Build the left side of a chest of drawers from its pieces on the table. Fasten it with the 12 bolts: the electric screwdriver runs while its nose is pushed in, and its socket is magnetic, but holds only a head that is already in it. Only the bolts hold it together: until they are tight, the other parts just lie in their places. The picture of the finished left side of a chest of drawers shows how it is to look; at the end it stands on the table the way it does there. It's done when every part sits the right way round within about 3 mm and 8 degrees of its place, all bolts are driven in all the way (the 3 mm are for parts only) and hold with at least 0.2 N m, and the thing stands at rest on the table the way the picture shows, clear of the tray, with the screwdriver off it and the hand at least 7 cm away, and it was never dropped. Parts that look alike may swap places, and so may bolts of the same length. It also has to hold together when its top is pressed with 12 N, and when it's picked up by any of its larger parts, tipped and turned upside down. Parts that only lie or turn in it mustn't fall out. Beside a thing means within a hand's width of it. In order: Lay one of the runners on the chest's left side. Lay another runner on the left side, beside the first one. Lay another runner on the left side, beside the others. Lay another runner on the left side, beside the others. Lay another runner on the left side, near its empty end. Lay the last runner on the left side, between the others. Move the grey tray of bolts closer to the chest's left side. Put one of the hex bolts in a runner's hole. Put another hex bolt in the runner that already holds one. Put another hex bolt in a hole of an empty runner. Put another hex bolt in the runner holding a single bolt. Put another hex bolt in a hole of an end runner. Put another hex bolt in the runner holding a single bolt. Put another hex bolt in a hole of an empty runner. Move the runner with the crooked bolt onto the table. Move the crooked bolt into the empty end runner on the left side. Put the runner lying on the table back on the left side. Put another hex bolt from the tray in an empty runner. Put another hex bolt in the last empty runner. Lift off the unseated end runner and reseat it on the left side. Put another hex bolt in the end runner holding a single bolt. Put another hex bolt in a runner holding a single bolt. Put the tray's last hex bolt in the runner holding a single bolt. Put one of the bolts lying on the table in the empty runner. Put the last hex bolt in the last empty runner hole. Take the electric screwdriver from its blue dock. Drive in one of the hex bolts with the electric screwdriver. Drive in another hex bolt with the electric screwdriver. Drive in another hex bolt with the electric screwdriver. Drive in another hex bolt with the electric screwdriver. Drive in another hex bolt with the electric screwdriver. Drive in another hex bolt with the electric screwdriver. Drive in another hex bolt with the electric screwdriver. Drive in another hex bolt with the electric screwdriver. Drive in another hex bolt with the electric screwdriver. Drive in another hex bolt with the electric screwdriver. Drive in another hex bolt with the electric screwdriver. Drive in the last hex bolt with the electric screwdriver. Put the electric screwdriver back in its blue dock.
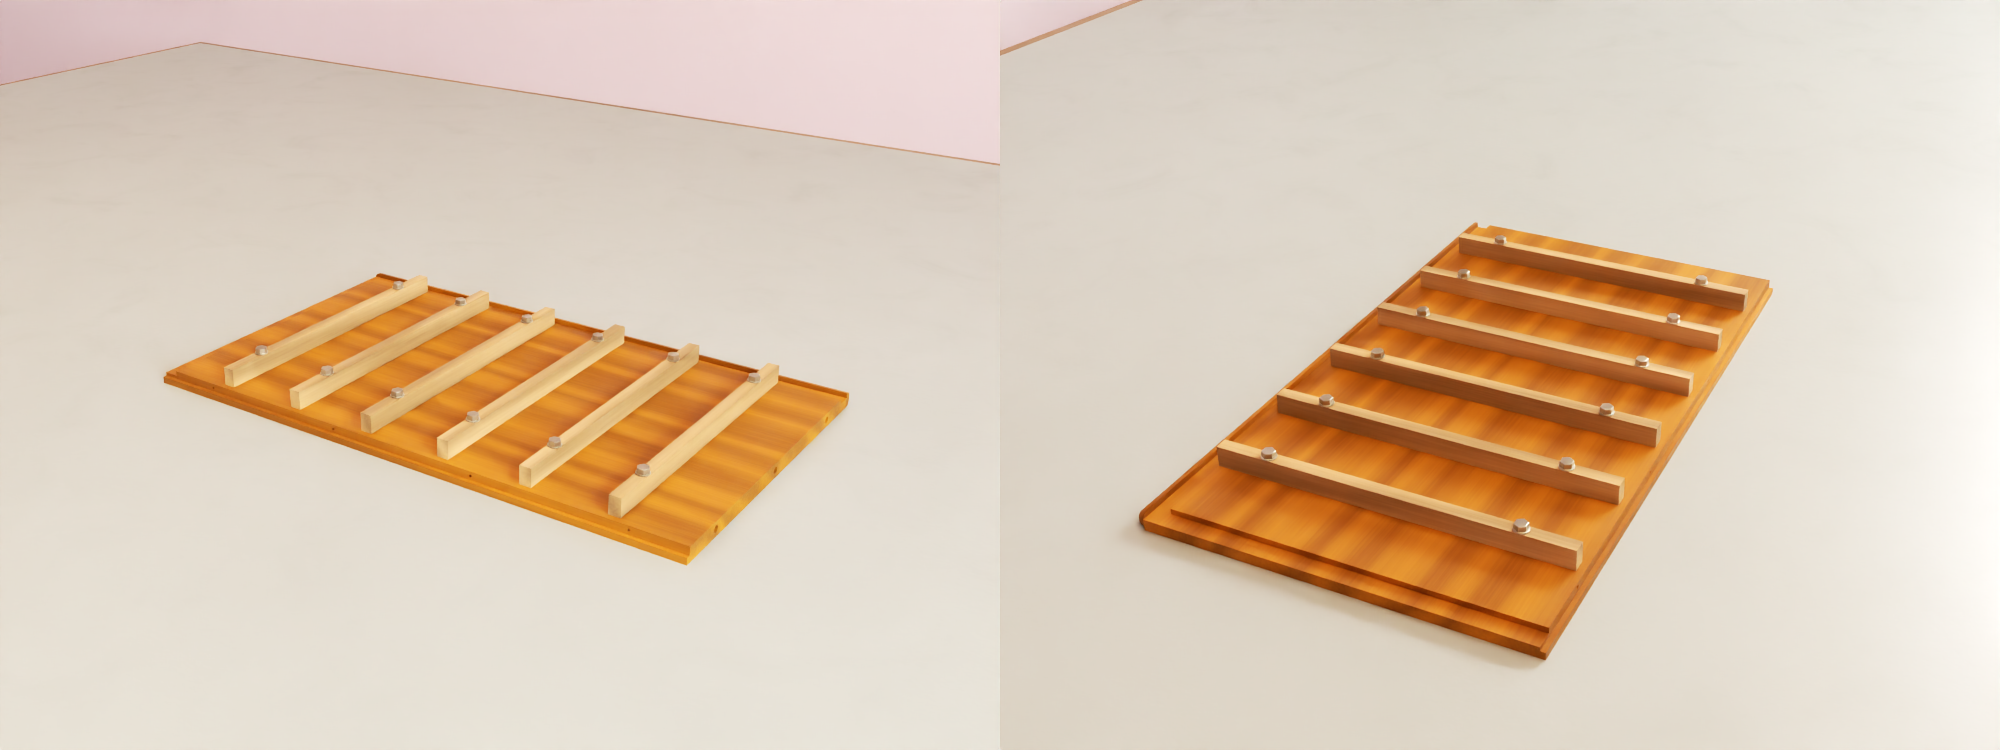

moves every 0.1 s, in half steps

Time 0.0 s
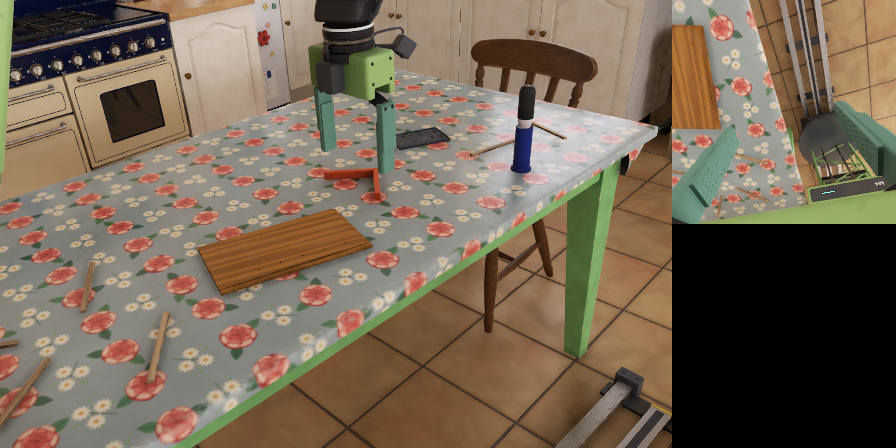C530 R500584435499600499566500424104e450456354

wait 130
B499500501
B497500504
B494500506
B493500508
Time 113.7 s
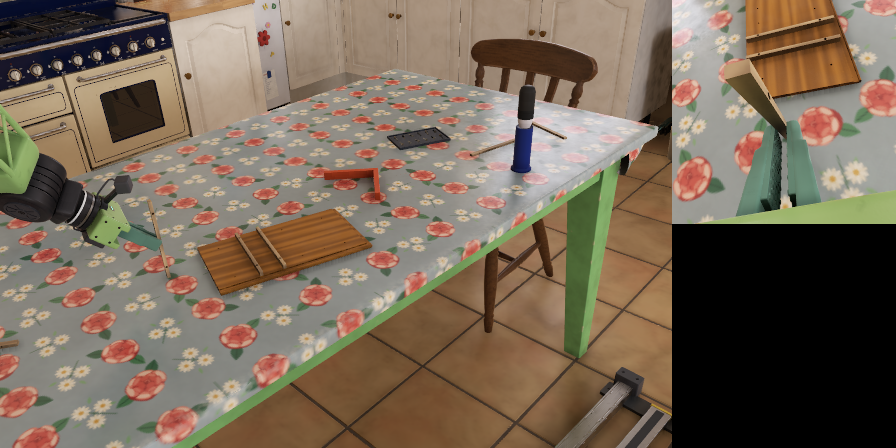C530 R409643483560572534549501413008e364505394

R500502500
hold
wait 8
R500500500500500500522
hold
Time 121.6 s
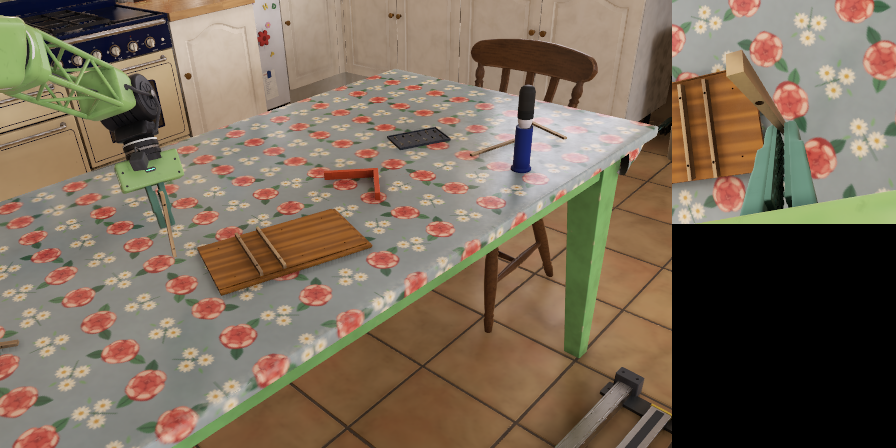C530 R412638485521591464412502453004e381530406

R522512513535502519500
R519512515535502519500
R519514515537502518500
R518514513537502518500
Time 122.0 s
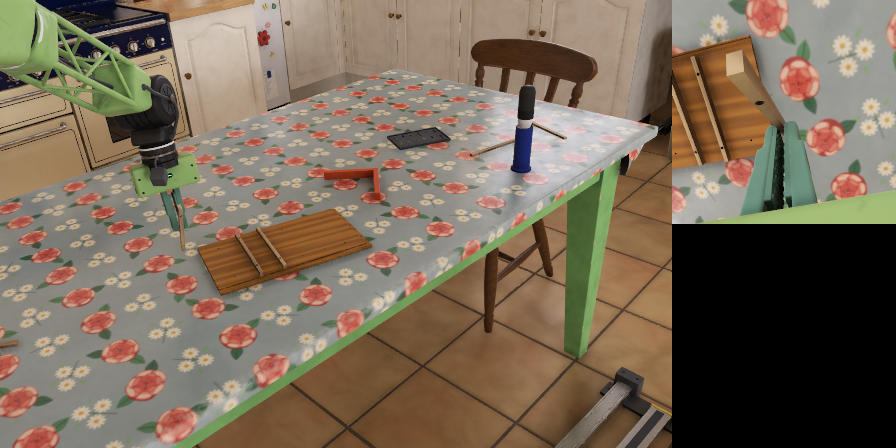C530 R416641487510598485411502454004e388520399

R522512511535502519500
R520512511535500519500
R520514511535500519500
R520514511535502519500
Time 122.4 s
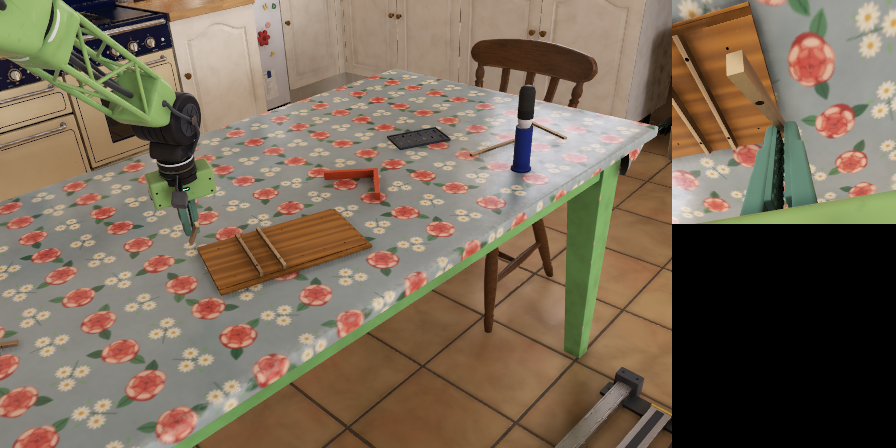C530 R420644490495599514411502455004e396513393

R520512511535502519500
R520510509533502517500
R519508505529500516500
R517508505527500514500
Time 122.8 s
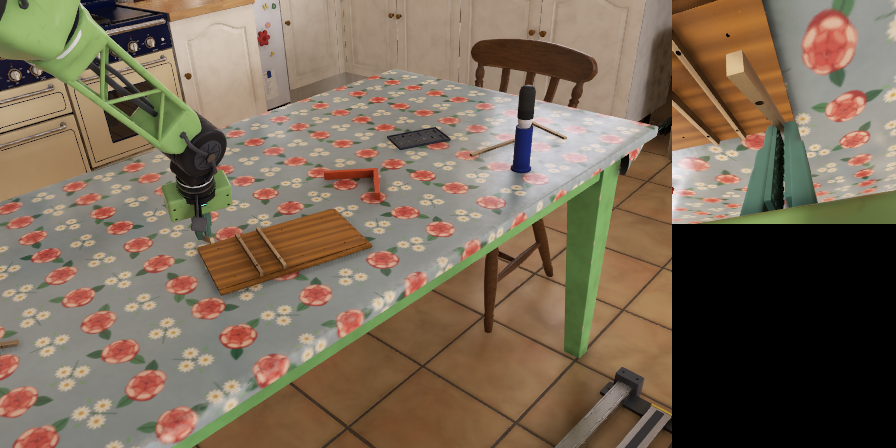C530 R424646492484592536410501457004e404511389

R517508505527502514500
R517508505527502514500
R517508505527500514500
R517510507526500512500
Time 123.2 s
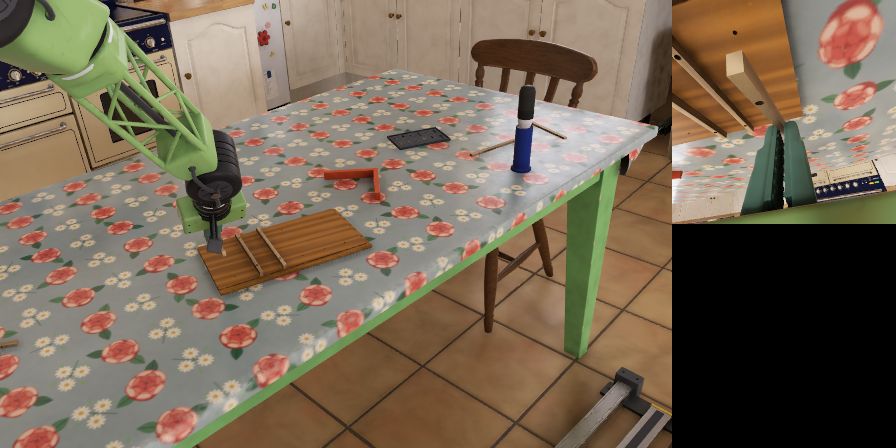C530 R428647493476581553409500458004e412513387

R515516508524500512500
R515524506520502509500
R509530503513502506500
R500530500507500503500
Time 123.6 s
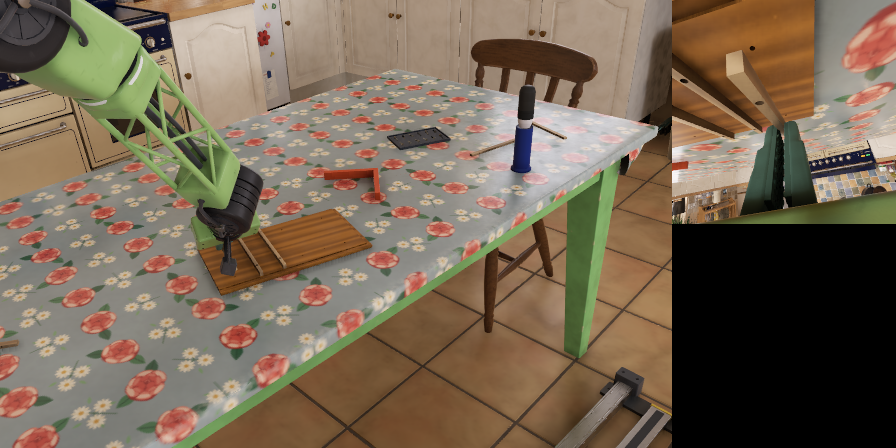C530 R431652494471571564409500459004e418518387

R498526498
R500518500
R500510502
R500506502
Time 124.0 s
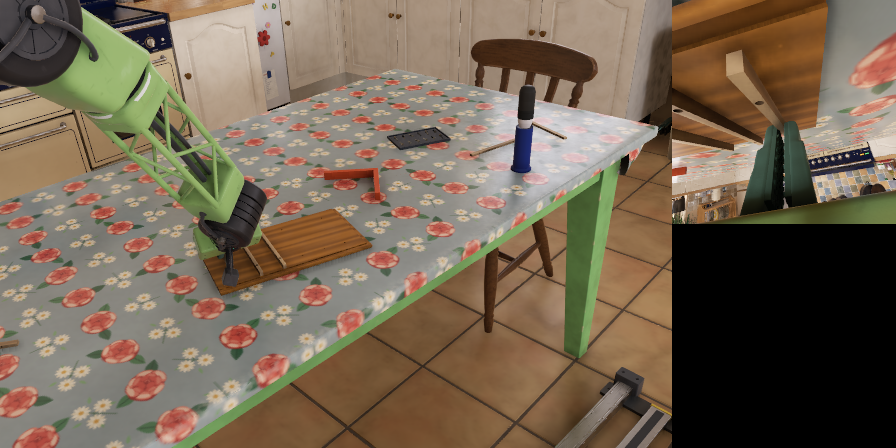C530 R431656494470570565409500458004e419521389

R500504500
hold
hold
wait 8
R500502500
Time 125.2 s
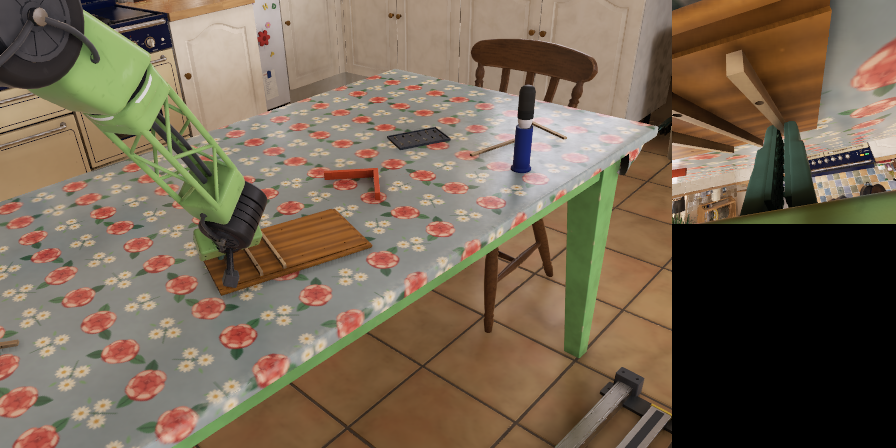C530 R431657494470570565409500458004e419521389

R500504500
hold
R500502500
R502502500
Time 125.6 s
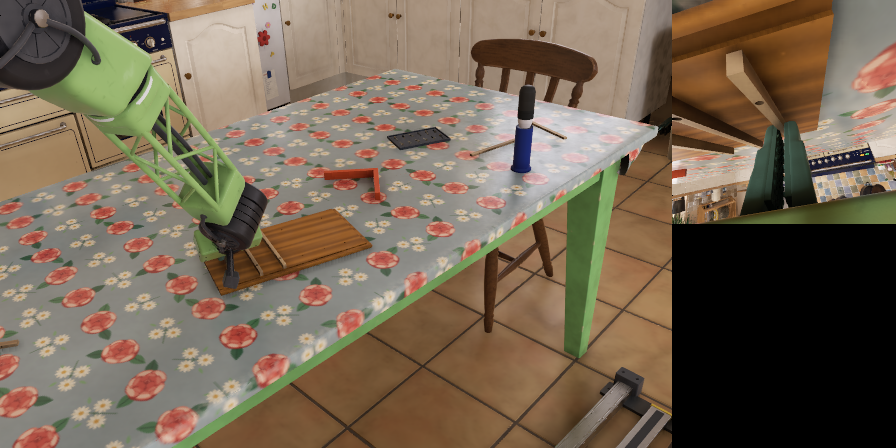C530 R431657494470570565409500458004e419522389

R502504500
hold
R500504498
hold
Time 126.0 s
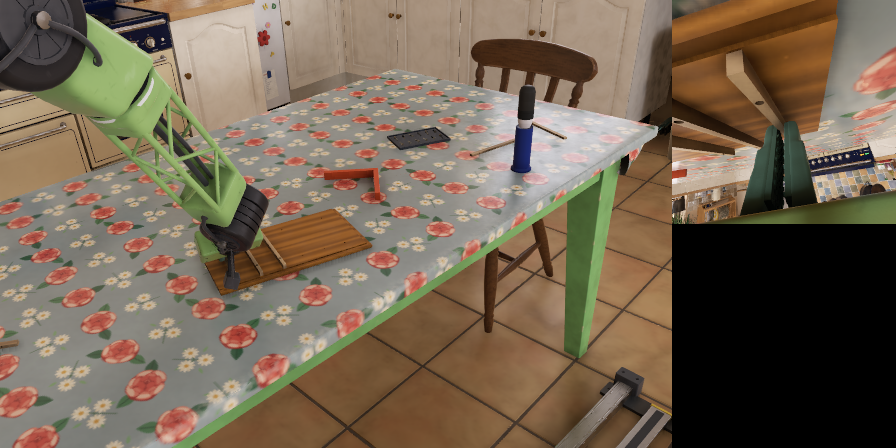C530 R431658494470570565409500458004e419522389

R500504500
hold
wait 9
R500504500500500500514
R500504500500500500512
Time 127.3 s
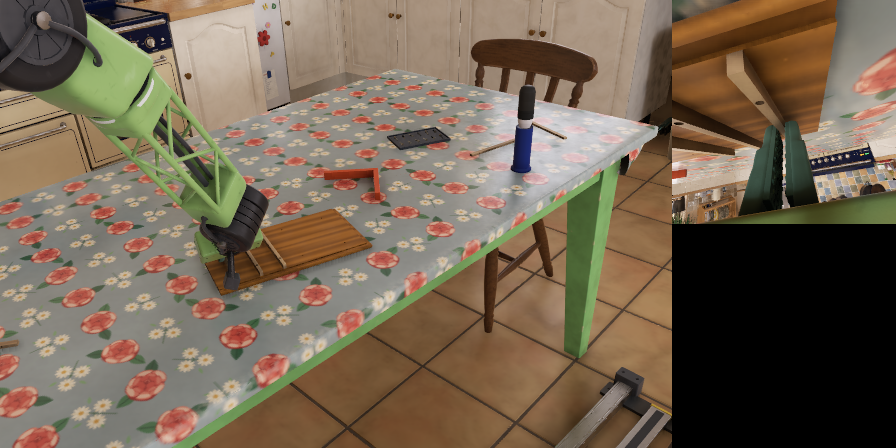C530 R431658494470570565409500458014e419522389

hold
hold
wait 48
R500496500
R500488500
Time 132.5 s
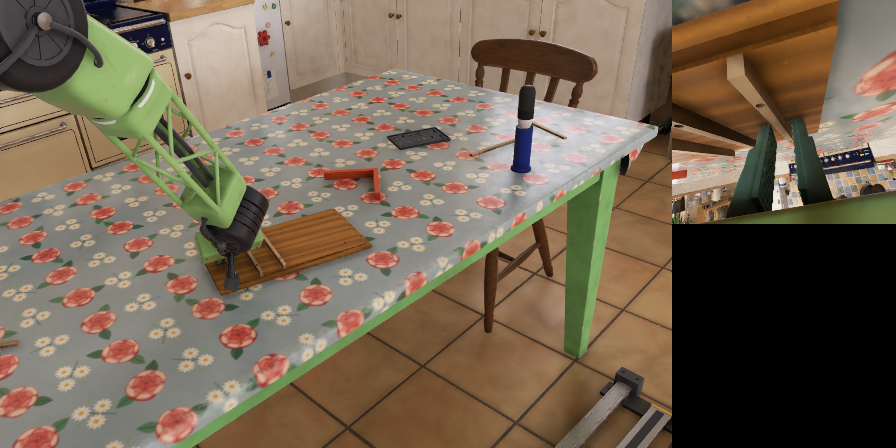C530 R431658494470570565409500458018e419522389

R496476499500498500500
R489466496500496500500
R474464488500492500500
R454468477500484500500
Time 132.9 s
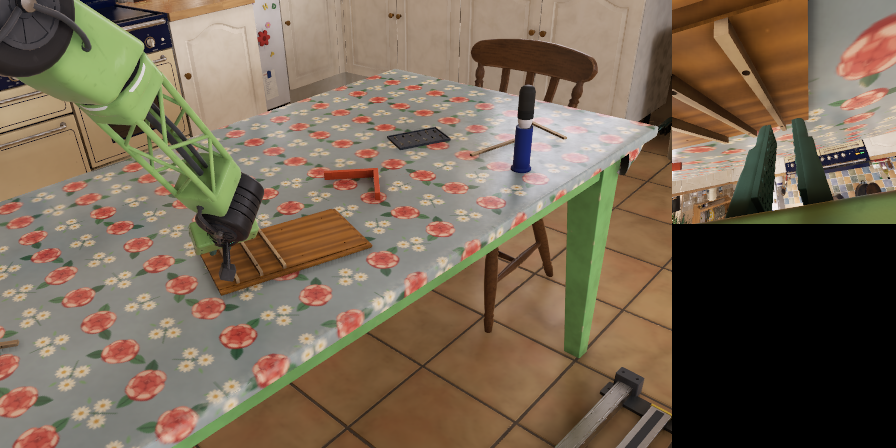C530 R428652493468570564410500456018e417517387

R431480462500476500500
R415490451500468500500
R406496446500464502500
R404502444498464502500
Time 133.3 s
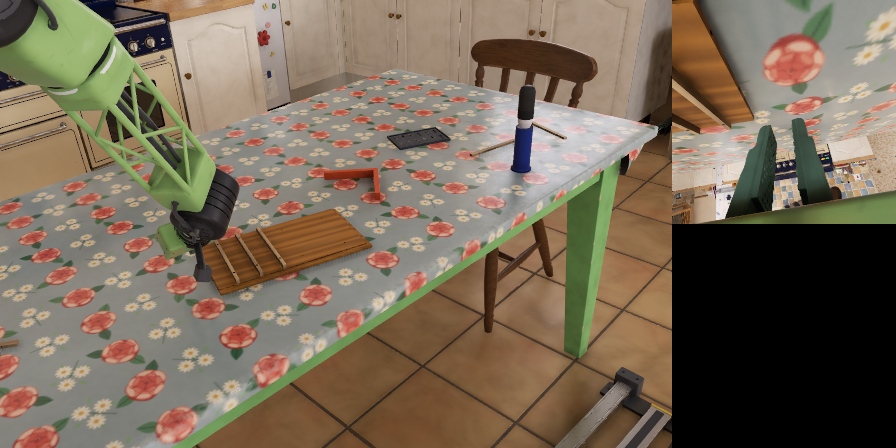C530 R412649483456570556422501438018e412511386

R402506445498464500500
R400508445500462500500
R398504441500462500500
R397498437498462502500
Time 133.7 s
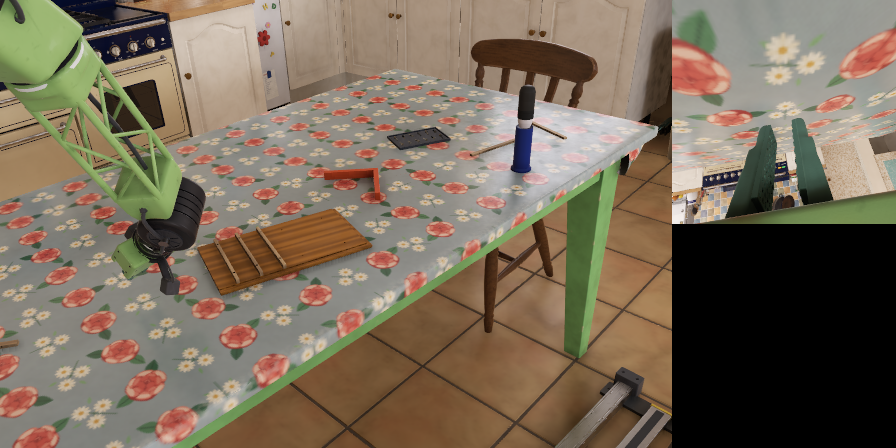C530 R394650473444570545438501422018e405508386

R395496438498462502500
R400504441498462500500
R402502445498462500500
R406496444500462500500
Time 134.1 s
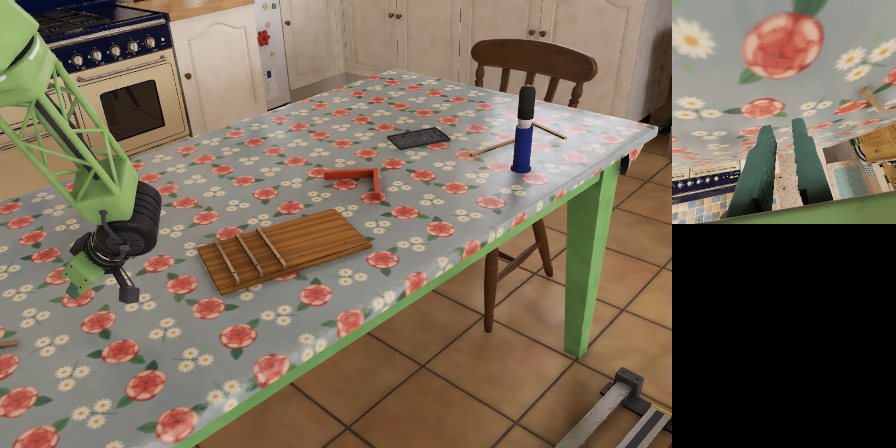C530 R370650458433570526464500407018e395505388

R406496444500462500500
R402498443498462500500
R400500443498462502500
R400500441498464502500
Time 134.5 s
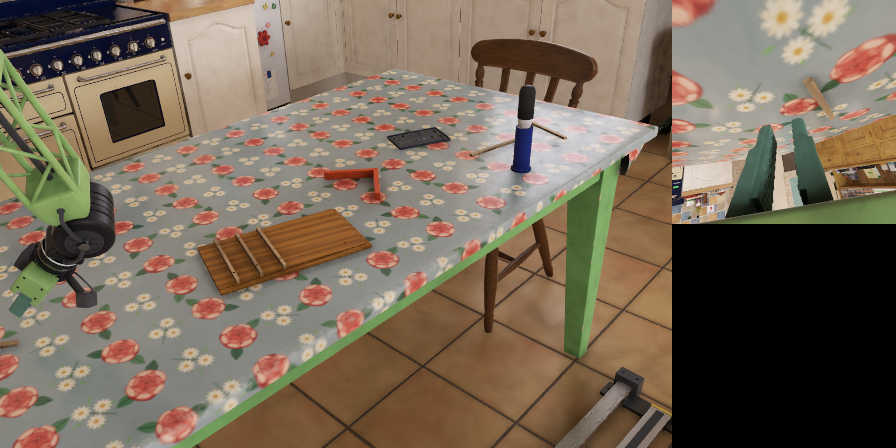C530 R350649446429570507491500400018e382502389

R410502443500466500500
R425502451500470500500
R448502466498478500500
R462502478498486500500
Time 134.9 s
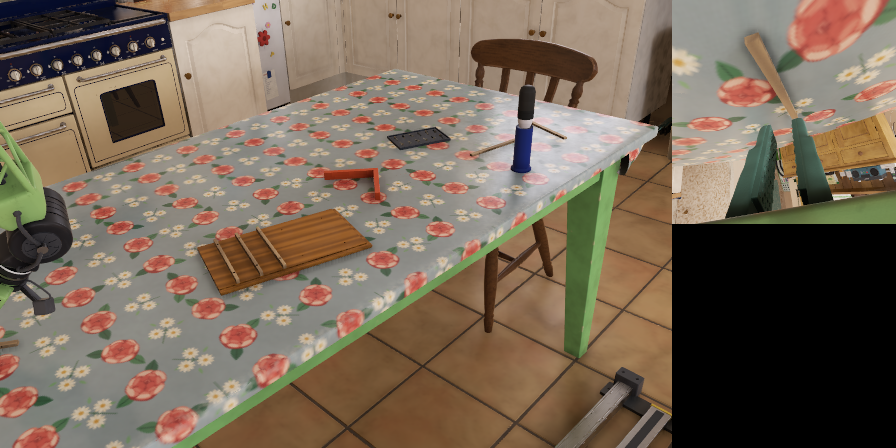C530 R334650436429570492512500401018e371501390

R480502489500492500500
R491500497
hold
R500500500
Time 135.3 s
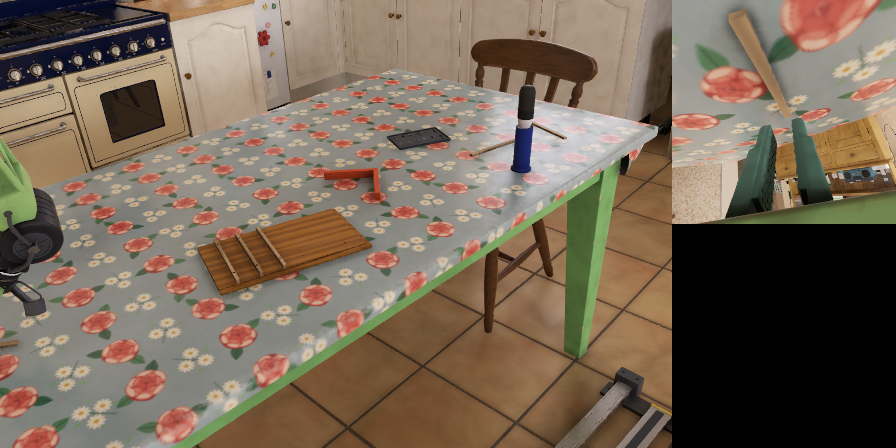C530 R331650435429570489515500401018e369501391

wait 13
R500502500
R498508500
R496518501
R494530499500498500500
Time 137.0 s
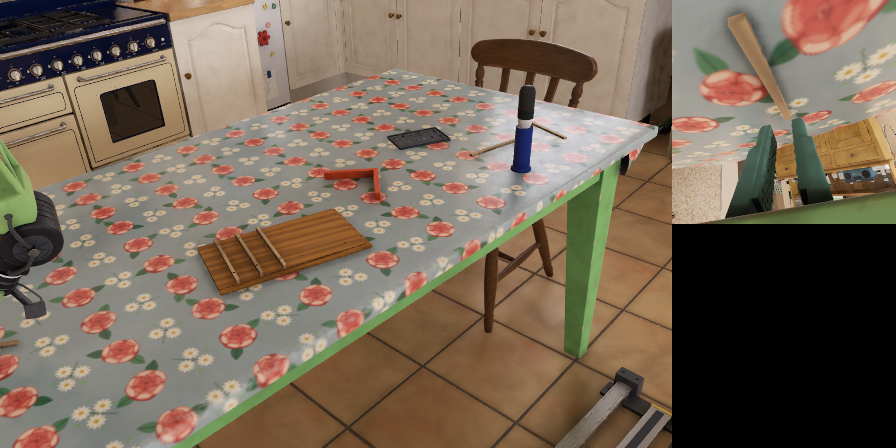C530 R331652435429570489515500401018e369503392

R491536497
R492534499
R496526501
R498518500
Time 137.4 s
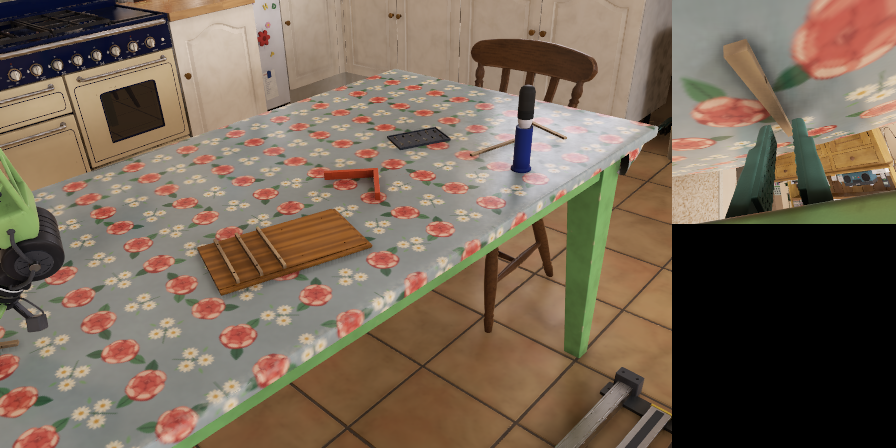C530 R329658435430570489516500401018e368508395

R500514500
R500508500
R500504500
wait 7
R500504500500500500491
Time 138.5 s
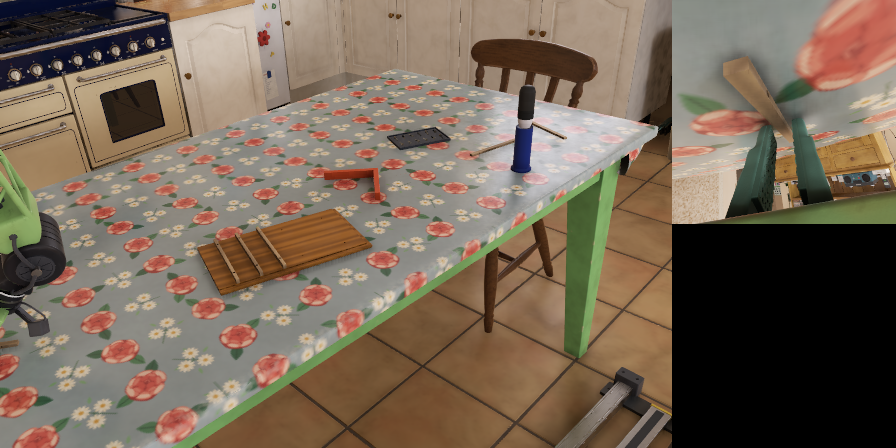C530 R329660435429570489516500401018e368509396

R500504500500500500491
R500504500500500500491
R500502500500500500491
hold
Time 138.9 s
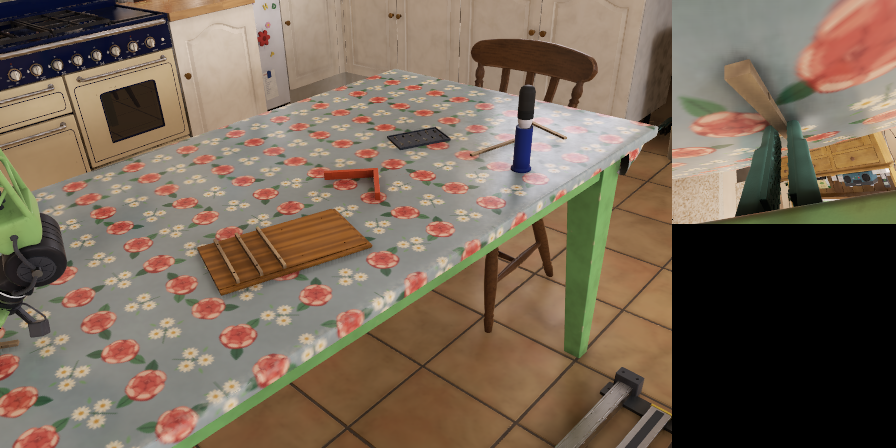C530 R329660435429570489516500401009e368510396

hold
hold
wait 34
R500500500
R498494500
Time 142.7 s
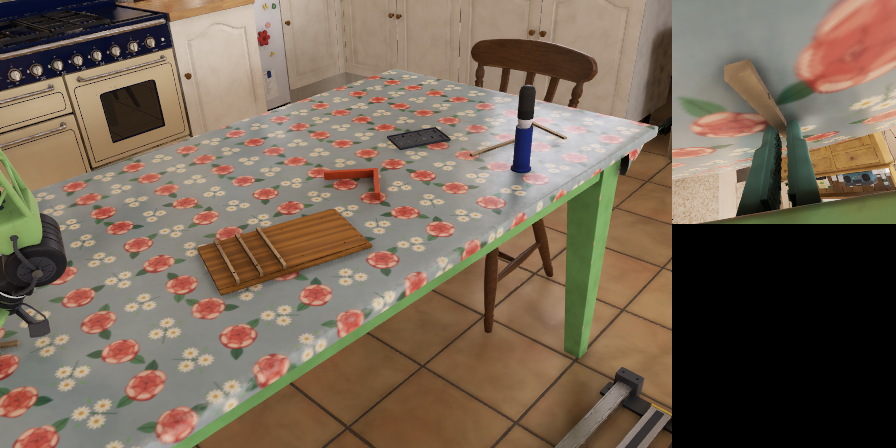C530 R329660435429570489516500401008e368510396

R500486500
R504474501501498496500
R513468506503498493500
R524464512504498487500
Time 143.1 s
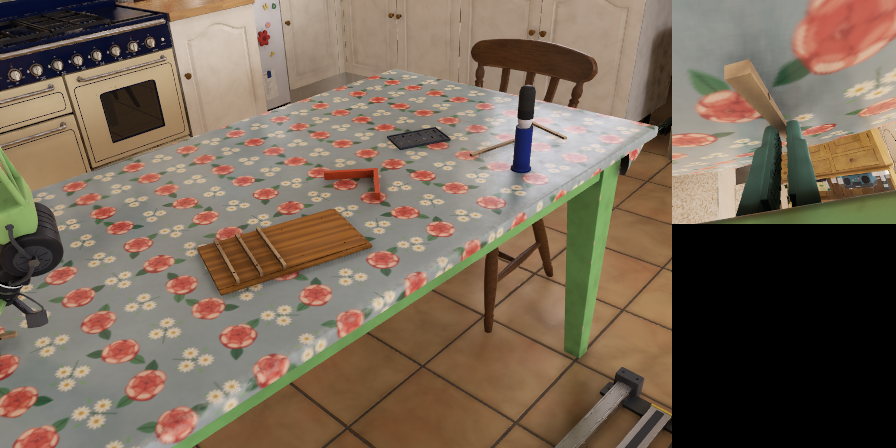C530 R330656435431572489517501401008e368505394

R537464518507496479500
R548464525510494472500
R558468531511494468500
R564472534512494464500
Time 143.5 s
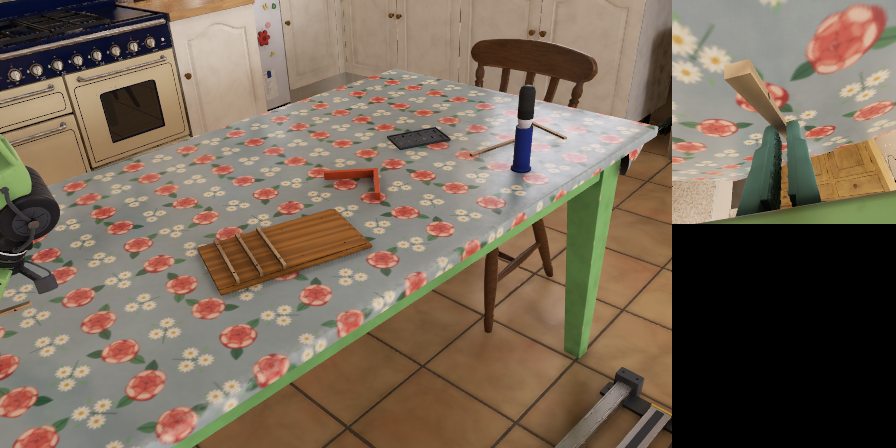C530 R340648440446583491520503402008e367496387

R566474532514494463500
R564476532514494463500
R564478534512494464500
R564482534512494462500
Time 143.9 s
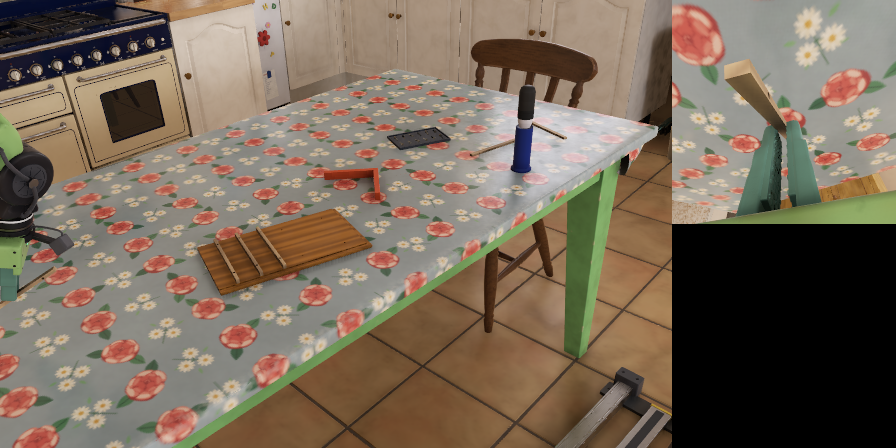C530 R352644446466594498525507403008e366489381

R566484532512494462500
R566484530512494464500
R566486530512494464500
R562490531512494464500
